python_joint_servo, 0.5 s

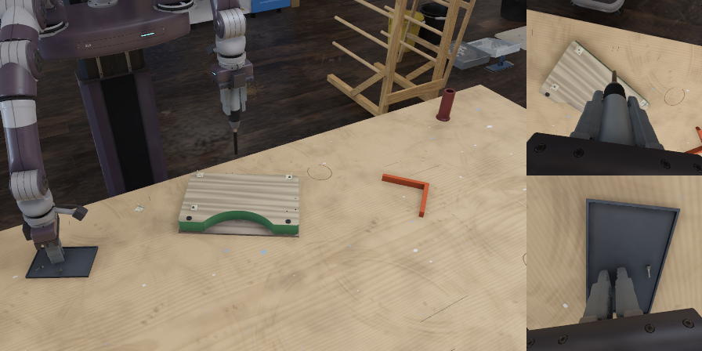R joints 16 94 3 46 0 36 84, 540 -328 15, 0 0 -100, 98 -18 0, 11. L joints 0 39 13 99 0 29 0, 471 192 253, 0 0 -100, 0 100 0, 32. Torso joints 841. Base. Camera 1493 -244 899, -70 36 -62, 46 89 -1
right.servo_j([0.282, 1.641, 0.059, 0.811, 0.002, 0.631, 1.467])
right.gripper.move(0.011)
left.servo_j([0.007, 0.679, 0.234, 1.723, -0.005, 0.502, -0.004])
left.gripper.move(0.032)
torso.move(0.841)
base.move(0.000, 0.000, 0.000)

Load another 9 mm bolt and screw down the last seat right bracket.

right.servo_j([0.303, 1.575, 0.081, 0.869, -0.062, 0.617, 1.616])
left.servo_j([0.007, 0.676, 0.234, 1.725, -0.005, 0.502, -0.005])
left.gripper.move(0.022)
